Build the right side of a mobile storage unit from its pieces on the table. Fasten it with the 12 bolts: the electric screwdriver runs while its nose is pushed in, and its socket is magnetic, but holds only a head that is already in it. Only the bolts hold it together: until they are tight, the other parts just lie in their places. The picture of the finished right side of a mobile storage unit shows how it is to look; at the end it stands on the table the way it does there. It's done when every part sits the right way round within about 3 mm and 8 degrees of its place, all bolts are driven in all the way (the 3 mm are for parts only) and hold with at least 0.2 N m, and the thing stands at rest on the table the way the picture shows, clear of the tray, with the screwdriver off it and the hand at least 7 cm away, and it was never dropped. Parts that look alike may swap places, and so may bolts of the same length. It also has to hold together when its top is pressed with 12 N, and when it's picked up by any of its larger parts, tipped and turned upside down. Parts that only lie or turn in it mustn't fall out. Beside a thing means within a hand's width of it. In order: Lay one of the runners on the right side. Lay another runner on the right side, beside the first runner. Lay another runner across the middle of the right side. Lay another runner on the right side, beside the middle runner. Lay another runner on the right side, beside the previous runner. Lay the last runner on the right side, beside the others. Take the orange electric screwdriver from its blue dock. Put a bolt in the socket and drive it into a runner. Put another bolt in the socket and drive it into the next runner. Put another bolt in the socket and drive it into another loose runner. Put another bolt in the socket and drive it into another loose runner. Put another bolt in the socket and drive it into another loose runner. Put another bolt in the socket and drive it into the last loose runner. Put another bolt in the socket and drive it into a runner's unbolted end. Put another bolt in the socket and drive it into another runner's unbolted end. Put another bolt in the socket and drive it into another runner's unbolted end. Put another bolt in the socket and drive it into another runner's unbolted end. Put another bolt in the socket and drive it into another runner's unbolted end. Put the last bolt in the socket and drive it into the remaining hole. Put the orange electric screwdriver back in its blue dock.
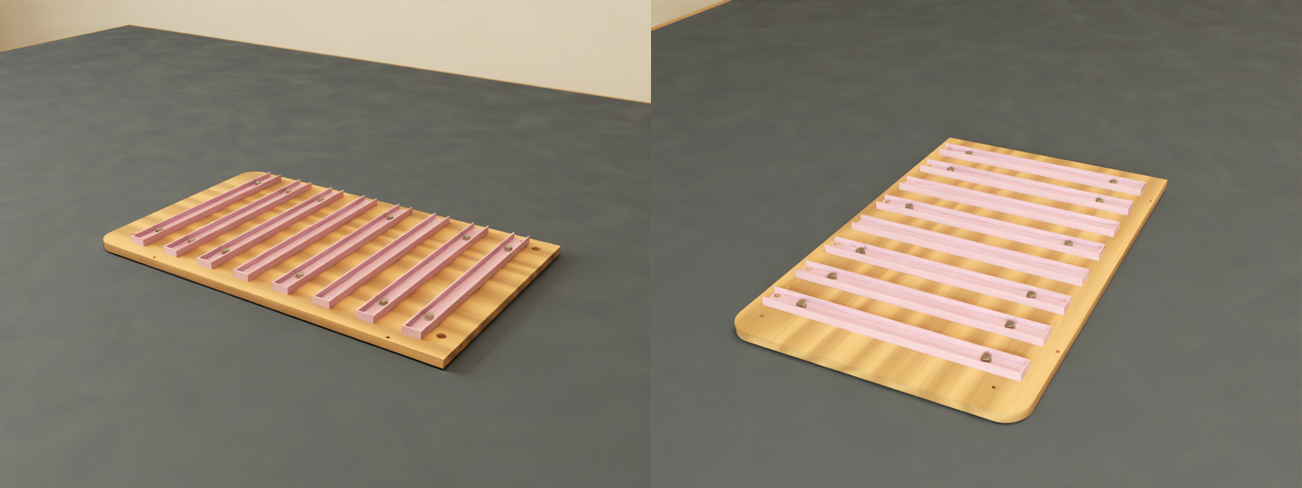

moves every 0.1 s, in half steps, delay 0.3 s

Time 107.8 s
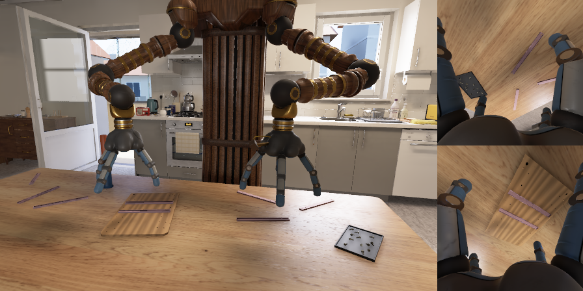C511 R421573455500600500598500478196t500390679i646500657m500609679r354500657e367480542 L547570429500600500402500522196t500610679i646500658m500390679r354500658e632481487

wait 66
Rt500502500m500499500 Lt500498500m500502500
Rt500508500m500493500 L499500506500504500500t500496501m500506502
Rt500512500m500488500 L499502514500508500500t500489503i495500504m500516505r505500504
Rt500511500m500489500 L496504526500518500500t500479504i492500506m500531506r508500506
Rt500508500m500489500 L493508538500528500500t500473504i492500506m500541504r508500506
Rt500506500m500489500 L490508545500532500500t500475502i492500506m500538501r508500506
Rt500505500m500489500 L492508549500534500500t500479499i492500506m500531496r508500506e506492499
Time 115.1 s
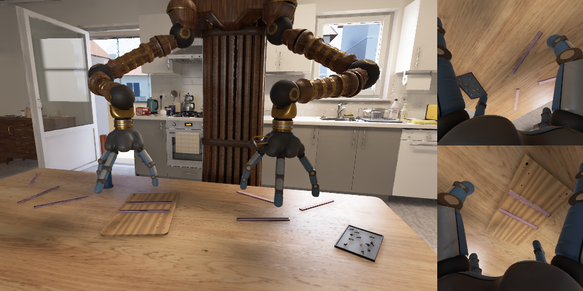C511 R421573455500600500598500478177t500402679i646500657m500598679r354500657e367480542 L546571432500600501404500529174t500598682i642500661m500405683r358500661e633481488

Rt500505500m500489500 L494510550500534500500t500485497i492500505m500519495r508500505
Rt500507500m500489500 L494510550500536500500t500514496i511500491m500489495r489500491
Rt500508500m500489500 L494510550500536500500t500522496
Rt500508500m500489500 L494510548502536500500t500515497m500484498e503488494
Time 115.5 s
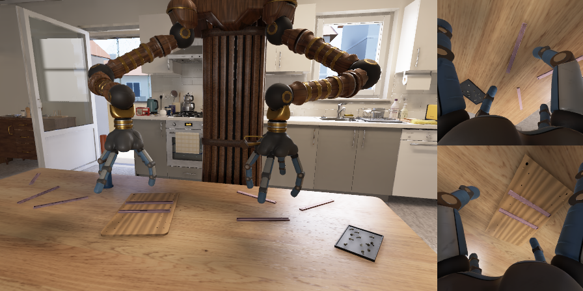C511 R421573455500600500598500478159t500408679i646500657m500587679r354500657e367480542 L545573441500600500413500550107t500571683i633500667m500445683r367500667e635479489

Rt500508500m500489500 L492510547502536500500t500497498i505500496m500500499
Rt500508500m500489500 L492512549500534500500t500486500m500508500r498500499
Rt500508500m500488500 L491514551500534500500t500484500m500512500
Rt500508500m500488500 L494514550502536500500t500487500m500512500e497488490
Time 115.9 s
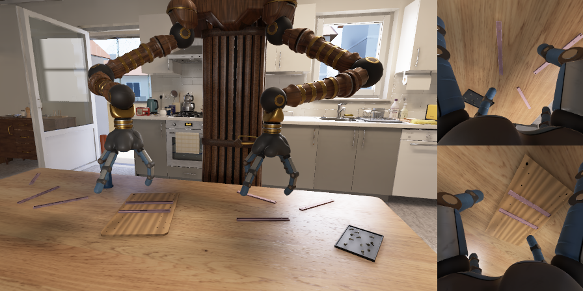C511 R421573455500600500598500478137t500418679i646500657m500574679r354500657e367480542 L543575451500600500431500572135t500587679i645500658m500432679r355500658e637477489

Rt500508500m500488500 L493512552502536500500t500489500m500512500
Rt500511500m500487500 L494510550500534500500t500488500m500512499
Rt500512500m500487500 L494510550500534500500t500488500m500512495
Rt500512500m500487495 L494512550502536500500t500488500m500512490
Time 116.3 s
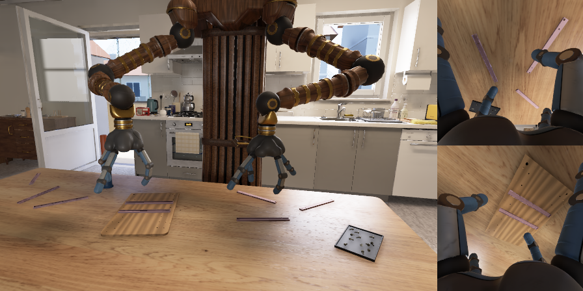C511 R421573455500600500598500478114t500428679i646500657m500561679r354500657e367480542 L541578462500600500454500589105t500569679i646500657m500444679r354500657e637475488

Rt500513500m500487490 L492512547502536500500t500488500m500511488e487488483
Rt500513500m500489488 L492510547500534500500t500488498m500512489
Rt500513496m500488488 L494510550500534500500t500488493m500512493
Rt500513490m500489492 L494510550500536500500t500489489m500511496
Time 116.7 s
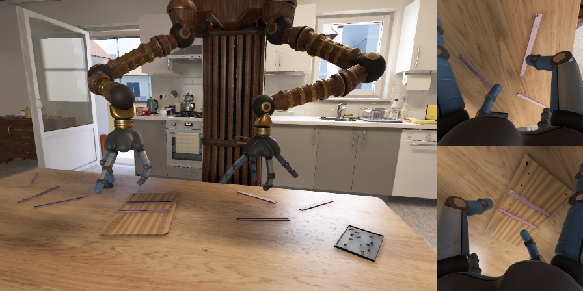C511 R421573455500600500598500478079t500444679i646500657m500543675r354500657e367480542 L539582474500600500483500599072t500552679i646500657m500461670r354500657e635474486

Rt500511488m500489496 L492510549500536500500t500489488
Rt500512488m500490499 L492512549502536500500t500488491m500506500e478494478
Rt500511493m500495500 L492514549502536500500t500490495m500505500
Rt500509496m500495500 L492512547500534500500t500493498m500505500
